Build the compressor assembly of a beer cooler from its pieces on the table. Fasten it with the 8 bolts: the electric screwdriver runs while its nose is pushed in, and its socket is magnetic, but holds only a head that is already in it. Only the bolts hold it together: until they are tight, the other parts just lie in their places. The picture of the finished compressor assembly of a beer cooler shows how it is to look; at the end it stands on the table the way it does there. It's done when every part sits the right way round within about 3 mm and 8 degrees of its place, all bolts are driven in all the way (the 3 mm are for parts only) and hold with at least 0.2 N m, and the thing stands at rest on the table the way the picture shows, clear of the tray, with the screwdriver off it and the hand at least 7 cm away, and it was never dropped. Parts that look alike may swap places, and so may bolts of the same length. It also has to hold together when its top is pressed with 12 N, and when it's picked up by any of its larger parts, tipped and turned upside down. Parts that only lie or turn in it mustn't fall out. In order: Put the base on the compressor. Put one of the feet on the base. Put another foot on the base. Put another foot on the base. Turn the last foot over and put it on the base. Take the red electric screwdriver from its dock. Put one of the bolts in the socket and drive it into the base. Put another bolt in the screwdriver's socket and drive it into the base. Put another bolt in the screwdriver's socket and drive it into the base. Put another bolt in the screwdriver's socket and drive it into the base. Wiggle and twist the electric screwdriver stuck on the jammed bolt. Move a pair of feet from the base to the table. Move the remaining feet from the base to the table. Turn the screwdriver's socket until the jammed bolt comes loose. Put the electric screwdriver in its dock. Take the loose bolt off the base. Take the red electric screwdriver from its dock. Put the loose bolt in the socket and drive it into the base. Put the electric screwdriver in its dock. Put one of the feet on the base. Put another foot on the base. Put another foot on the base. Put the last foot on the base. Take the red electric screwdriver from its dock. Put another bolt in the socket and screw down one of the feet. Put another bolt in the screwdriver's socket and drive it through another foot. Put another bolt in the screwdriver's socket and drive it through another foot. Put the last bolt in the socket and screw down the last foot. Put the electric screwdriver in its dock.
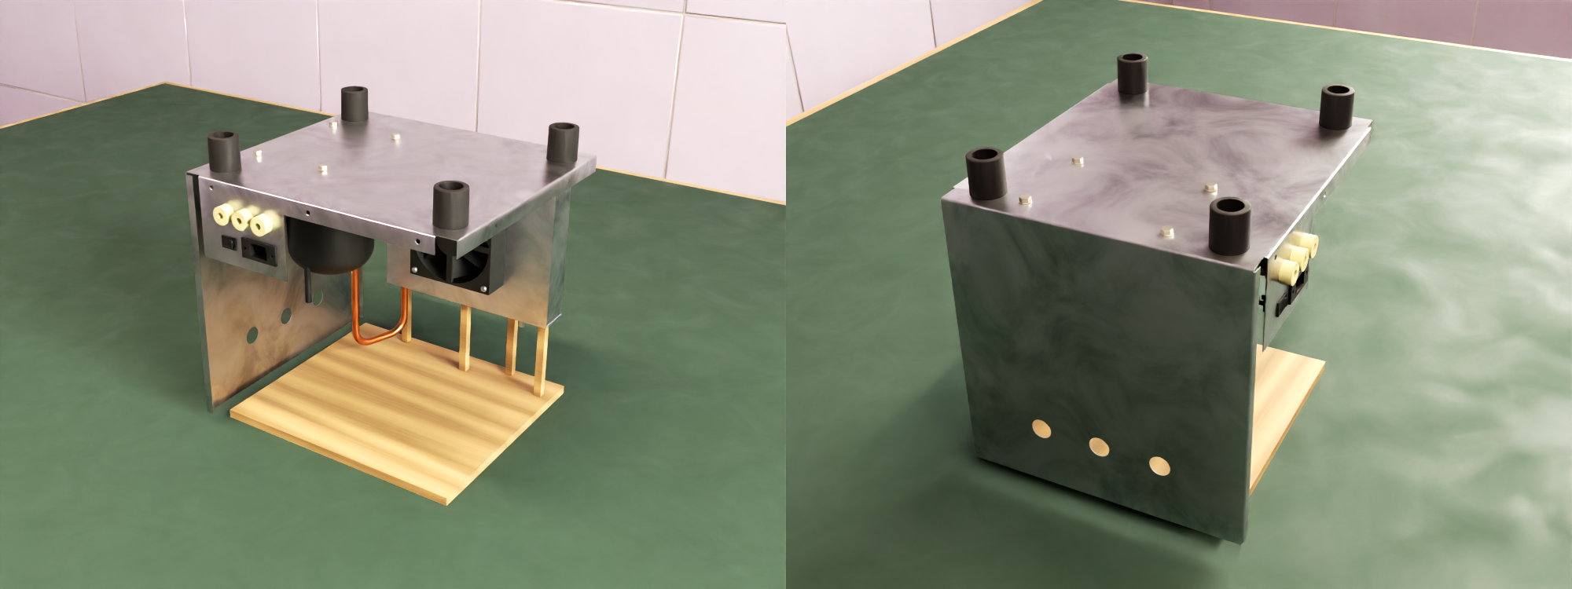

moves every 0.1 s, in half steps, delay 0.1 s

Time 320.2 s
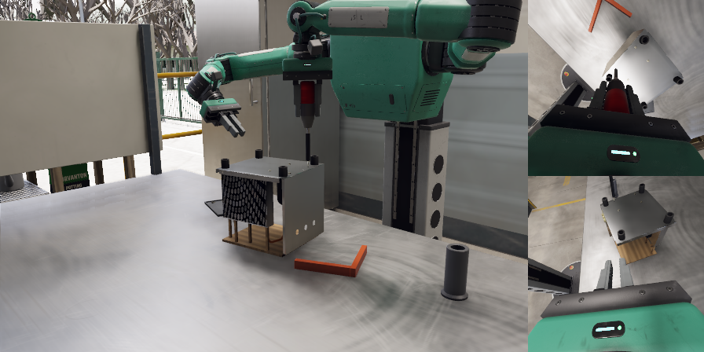C514 R483553581554558439425500433013e461510707 L526536527500600500400500508034e606488481

L503502500
hold
hold
hold
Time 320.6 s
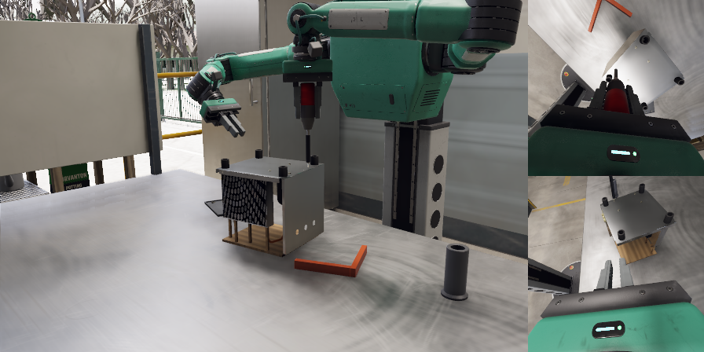C514 R483553581554558439425500433013e461510707 L526536527500600500400500508034e606488481

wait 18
L503500500
L504502502
L506504500
L504502499
L503502500
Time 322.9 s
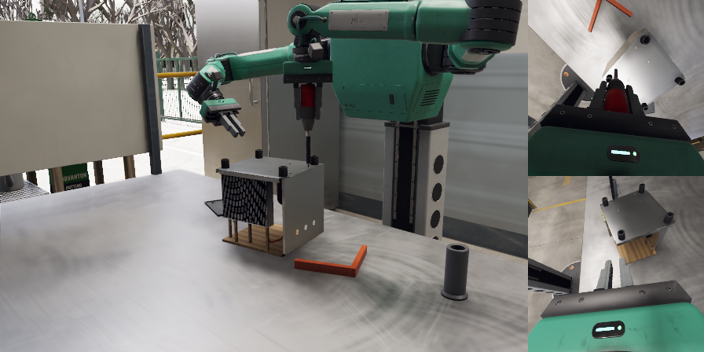C514 R483553581554558439425500434013e461510707 L526538527500600500400500508034e607489480

L503500500
L503500500497500500500
L504500502
hold
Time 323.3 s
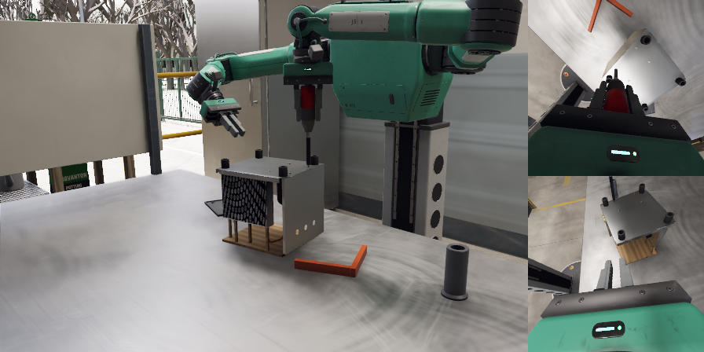C514 R483553581554558439425500434013e461510707 L526538527500600500400500508034e606489480

L503500500
L500500500
L499500499
R503498500
